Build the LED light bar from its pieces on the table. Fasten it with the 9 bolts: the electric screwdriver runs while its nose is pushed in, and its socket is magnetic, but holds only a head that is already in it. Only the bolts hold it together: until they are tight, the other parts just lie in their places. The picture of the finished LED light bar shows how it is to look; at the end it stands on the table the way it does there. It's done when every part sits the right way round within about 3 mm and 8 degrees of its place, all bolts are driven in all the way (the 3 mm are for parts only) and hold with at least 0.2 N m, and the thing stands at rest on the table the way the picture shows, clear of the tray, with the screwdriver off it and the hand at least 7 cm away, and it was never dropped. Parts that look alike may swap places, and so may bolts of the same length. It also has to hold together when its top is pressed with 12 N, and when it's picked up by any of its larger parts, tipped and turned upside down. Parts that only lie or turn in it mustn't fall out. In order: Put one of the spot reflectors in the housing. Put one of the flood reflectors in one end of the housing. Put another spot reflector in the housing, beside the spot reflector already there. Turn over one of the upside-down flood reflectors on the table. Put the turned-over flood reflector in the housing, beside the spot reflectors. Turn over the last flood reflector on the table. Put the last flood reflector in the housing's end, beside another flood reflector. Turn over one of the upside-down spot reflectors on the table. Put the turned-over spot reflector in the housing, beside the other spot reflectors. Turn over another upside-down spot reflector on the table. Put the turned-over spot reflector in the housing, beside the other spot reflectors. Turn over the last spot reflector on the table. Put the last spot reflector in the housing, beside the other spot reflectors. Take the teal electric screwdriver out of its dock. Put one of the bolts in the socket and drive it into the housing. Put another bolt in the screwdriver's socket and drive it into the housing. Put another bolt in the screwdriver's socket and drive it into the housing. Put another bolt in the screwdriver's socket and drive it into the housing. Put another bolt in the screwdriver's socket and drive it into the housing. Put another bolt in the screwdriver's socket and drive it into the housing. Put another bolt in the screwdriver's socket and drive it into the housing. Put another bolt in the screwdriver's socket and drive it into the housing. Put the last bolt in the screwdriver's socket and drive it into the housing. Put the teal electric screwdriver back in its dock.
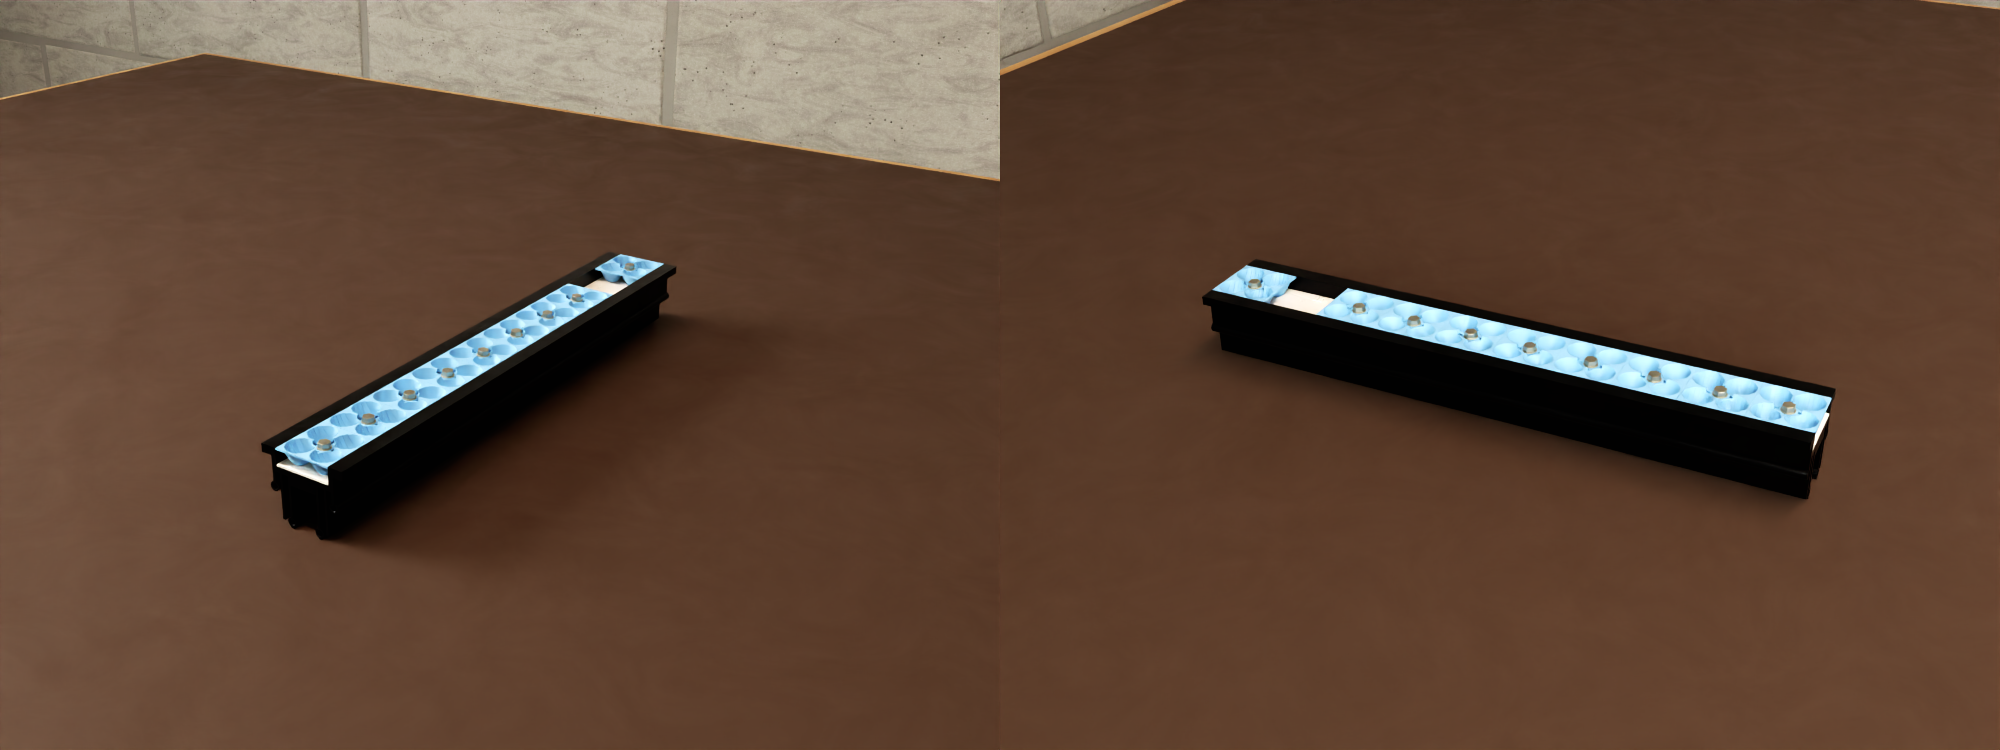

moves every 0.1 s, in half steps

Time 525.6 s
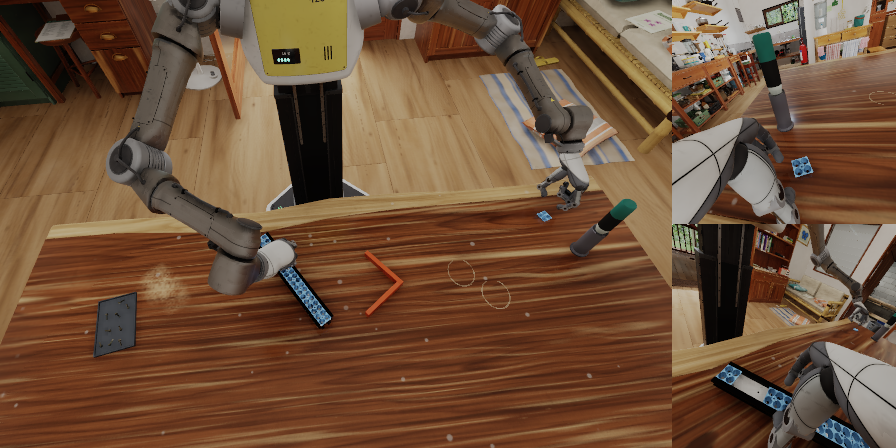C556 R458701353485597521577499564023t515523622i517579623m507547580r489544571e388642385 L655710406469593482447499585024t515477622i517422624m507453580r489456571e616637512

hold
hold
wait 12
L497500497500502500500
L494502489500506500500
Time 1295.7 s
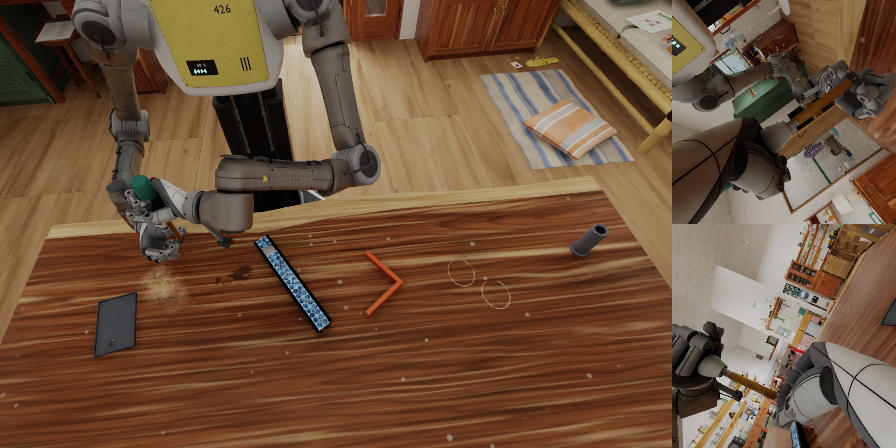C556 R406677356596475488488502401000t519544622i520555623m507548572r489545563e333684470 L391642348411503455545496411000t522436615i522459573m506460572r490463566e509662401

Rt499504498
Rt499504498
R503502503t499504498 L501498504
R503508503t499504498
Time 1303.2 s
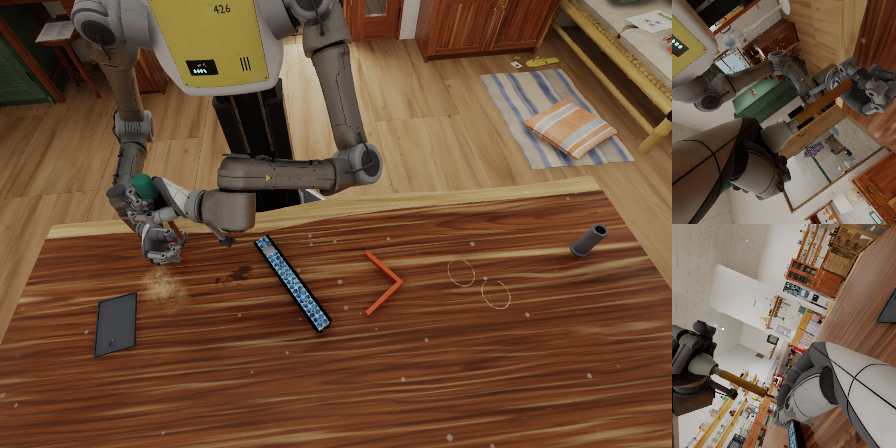C556 R406680356596475489489502401000t519545622i520555623m507548572r489545564e336685470 L393641348411503455545496411000t522436616i522459573m506460572r490463566e510662401

Rt500503499 L562486510
R501500502t500503499i500497498 L580492513
R497506503t500503499 L588500514e561502535
R489512499499496503500t500502499i500498499m500500501r500500501 L590518513
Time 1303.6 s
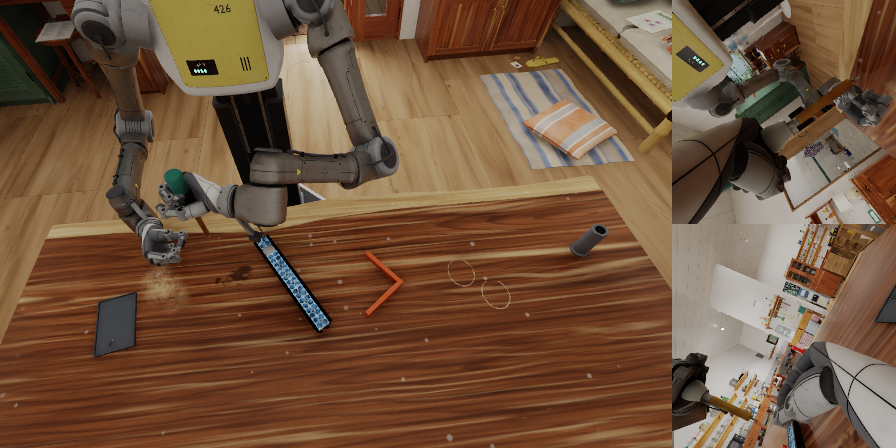C556 R405681356596475489489502401000t519545622i520555623m507548572r489545564e336685471 L409641350411503455545496411000t522436616i522459573m506460572r490463566e521662407

R481516493500492506500t500499500i500501500m500500502r500499503 L586532513
R476516484500488515500t499495500i499505500m500501504r500499505 L580544513e545512551
R474514479500482521500t499494500i499507500m500499507r500499506 L577554511
R473510473500476527500r500499504 L575560512
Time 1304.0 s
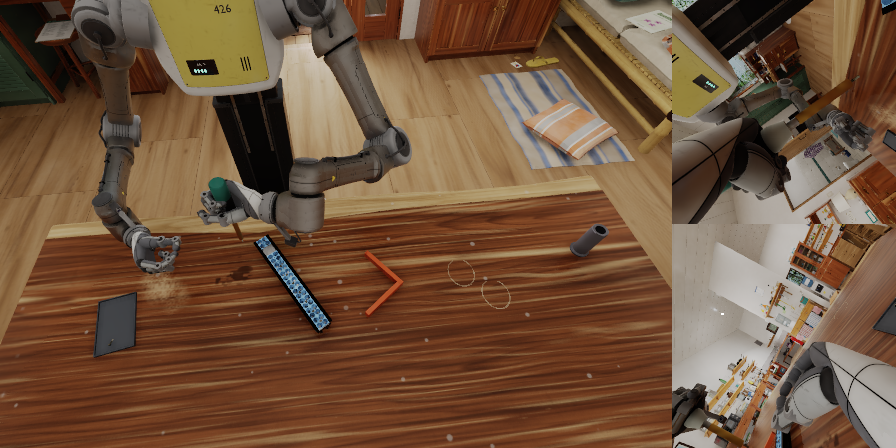C556 R400685353599486500500501400000t518541622i519560623m507547578r489544570e329683464 L426651353411503455545496411000t522436616i522459573m506460572r490463566e531665418

R471510469501474529500e421462416 L573562512502500499500e533510550
R471510467499474530500 L569558512r499493493
R475508466497474530500 L559556508
R475508468495474531500 L542552508
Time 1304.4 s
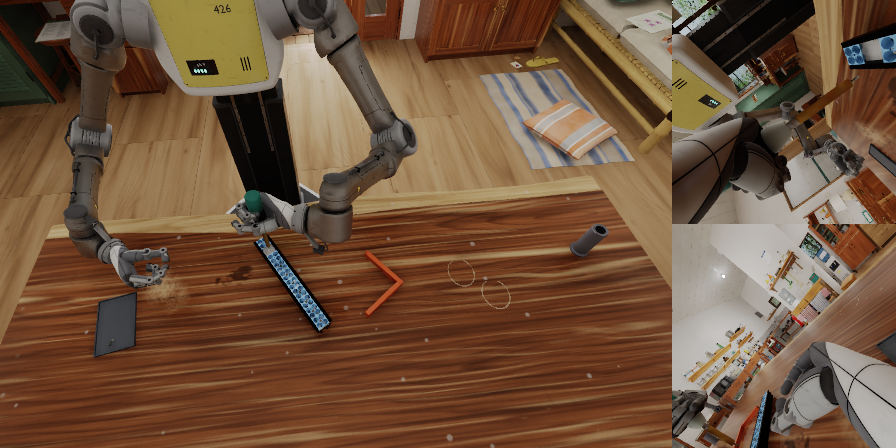C556 R394689347598507519518502402000t518539622i519562623m507547580r489543571e315675447 L440663354411503455545496411000t522436616i522459572m506460572r490463566e537667428

R473508469495474529500 L520548504
R473508469493474530500 L507536502
R475508468493474530500 L501524502e498502501
R478508469490476528500 L501512504
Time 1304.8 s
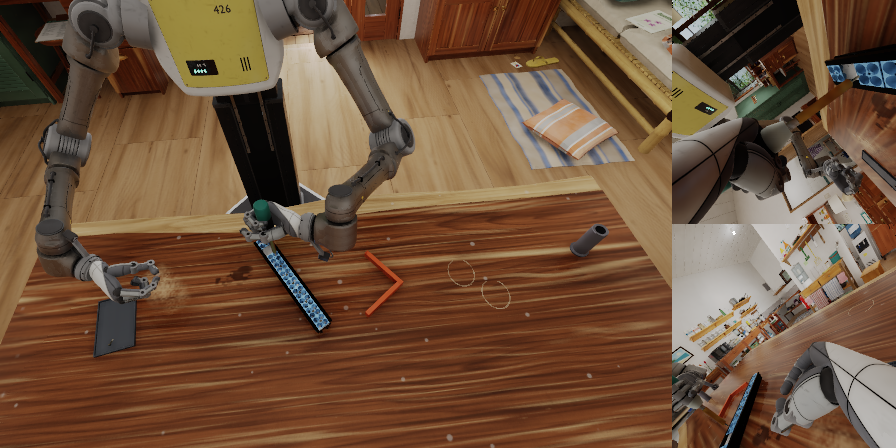C556 R388692341589528536536503407000t518539622i519562623m507547580r489543571e309668431 L441670354411503455545496411000t522436616i522459572m506460572r490463566e536669431

R478508471489476526500 L501504504
R478508471488474527500 Li500494490
R476508470486472528500
R477508467486474528500
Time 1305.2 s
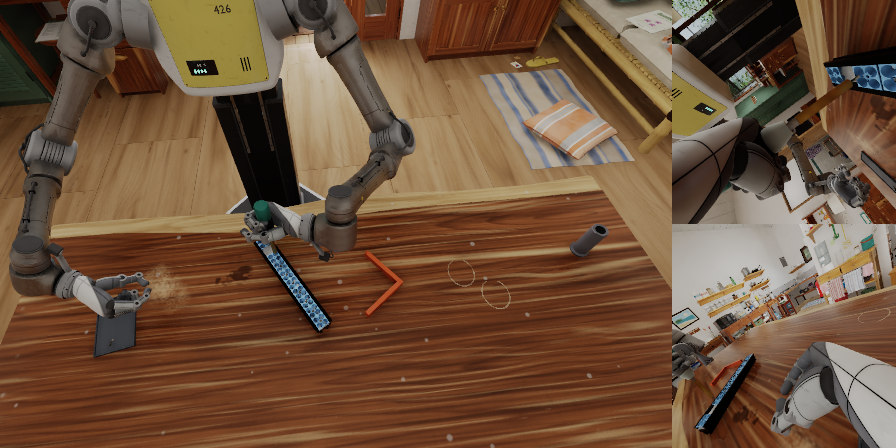C556 R383695335576545546550503414000t518539622i519562623m507547580r489543571e309661416 L441671355411503455545496411000t522436616i521459573m506460572r490463566e536669431

R478508469485474526500
R478508471483474526500
R479508473483474524500
R481510473481474525500
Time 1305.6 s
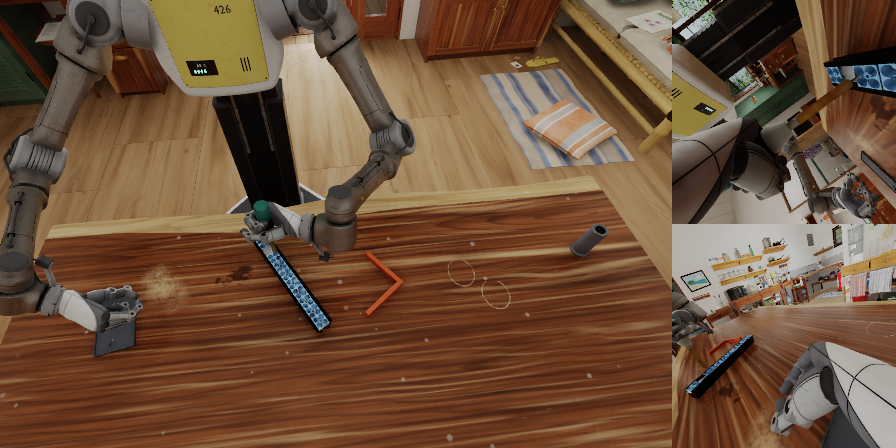C556 R377699328555564553567504426000t518539622i519562623m507547580r489543571e311655404 L441671355411503455545496411000t522436616i521459573m506460572r490463566e536669431

R481510473480474523500
R481508473479474521500
R479508475479474519500
R479508473477474520500
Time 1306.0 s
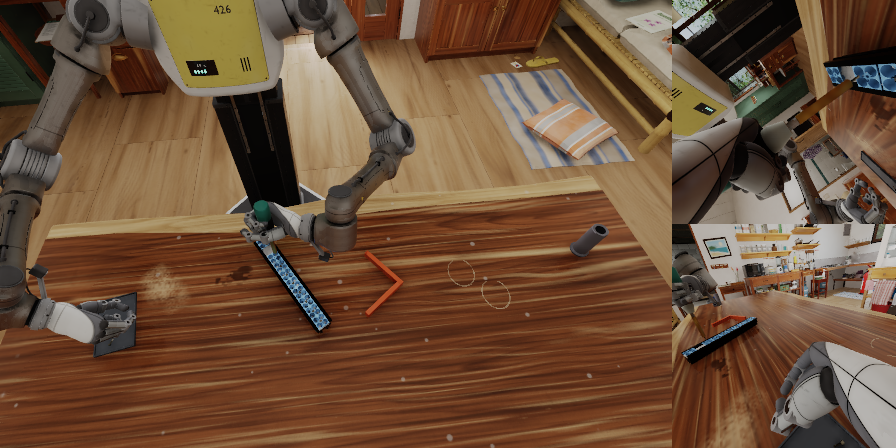C556 R371702322535579551579505439000t518539622i519562623m507547580r489543571e315650395 L441671355411503455545496411000t522436616i521459573m506460572r490463566e536669431

R479512473477472520500
R481512473476472518500 Li501494490
R481510474476474516500
R481510474473474515500
